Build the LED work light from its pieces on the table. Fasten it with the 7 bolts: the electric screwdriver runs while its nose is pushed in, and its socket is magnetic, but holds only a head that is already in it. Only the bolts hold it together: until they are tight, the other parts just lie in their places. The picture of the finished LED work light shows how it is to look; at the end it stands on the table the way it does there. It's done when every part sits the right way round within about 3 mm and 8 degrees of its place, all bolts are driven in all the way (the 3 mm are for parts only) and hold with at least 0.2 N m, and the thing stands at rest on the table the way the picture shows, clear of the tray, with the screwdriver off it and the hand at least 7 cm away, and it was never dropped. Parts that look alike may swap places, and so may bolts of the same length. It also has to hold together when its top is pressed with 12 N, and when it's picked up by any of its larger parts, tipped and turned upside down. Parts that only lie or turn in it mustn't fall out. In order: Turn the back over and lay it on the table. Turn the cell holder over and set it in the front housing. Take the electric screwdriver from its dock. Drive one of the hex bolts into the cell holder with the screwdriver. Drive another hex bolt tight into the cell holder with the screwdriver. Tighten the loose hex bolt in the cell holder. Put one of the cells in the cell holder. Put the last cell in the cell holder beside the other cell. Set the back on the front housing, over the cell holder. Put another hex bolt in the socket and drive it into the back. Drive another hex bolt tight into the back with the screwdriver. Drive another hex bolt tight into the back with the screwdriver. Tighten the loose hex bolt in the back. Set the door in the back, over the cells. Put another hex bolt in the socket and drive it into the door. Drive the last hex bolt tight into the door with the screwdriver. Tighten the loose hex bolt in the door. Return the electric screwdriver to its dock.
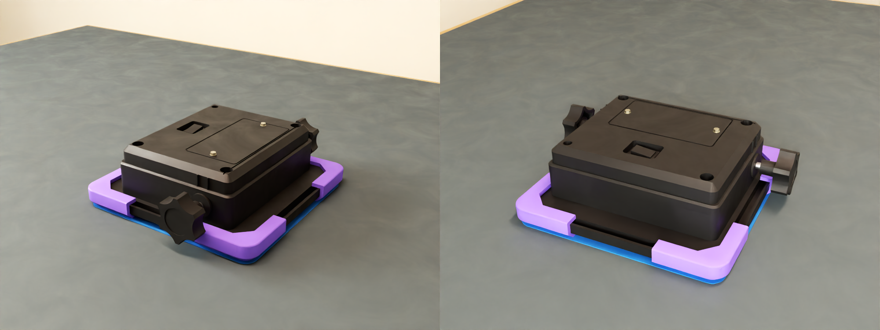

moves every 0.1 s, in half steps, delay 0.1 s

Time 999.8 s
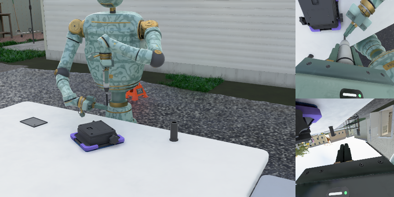C517 R438655718597520487513501599001e359621789 L438616717498600500473500596034e507582707

hold
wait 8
L499500504
L499500504500490500500
L499500504500468500500
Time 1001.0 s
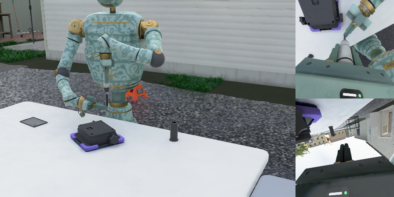C517 R438655718597520487513501599001e359621789 L438616718498600499471500596034e507582707

L500500502500452500500e503488496
L502500502500446500500
L502500502500444500500
L500500502500446500500
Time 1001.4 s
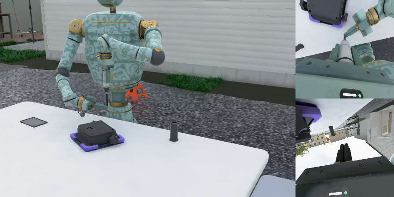C517 R438655718597519487513501599001e359621789 L438616718499600499437500578034e508578706

L500500502500448500500e499488494
L500500500500446500500
L500500500500444500500
L500498500500446500500
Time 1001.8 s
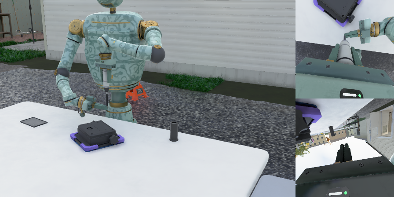C517 R438655718597520487513500599002e359621789 L438616718499600498412500547034e508574704

L500500500500448500500e500488498
L502500500500446500500
L502500500500444500500
L500500500500446500500
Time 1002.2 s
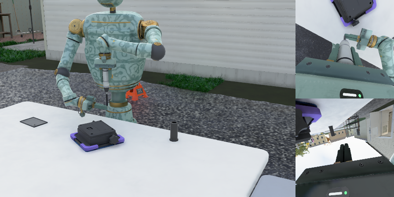C517 R438655718597519487513500599001e359621789 L438617718500600499400500509034e508571704

L500500500500468500500
L500500502498502500500
L500500502498520500500e500514502
hold
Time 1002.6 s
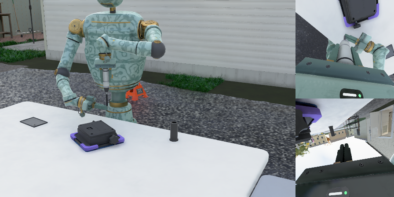C517 R438655718597520487513500599002e359621789 L438617718500600498400500502034e508570703

L500500500500506500500
R500496502500500498500
hold
hold
hold
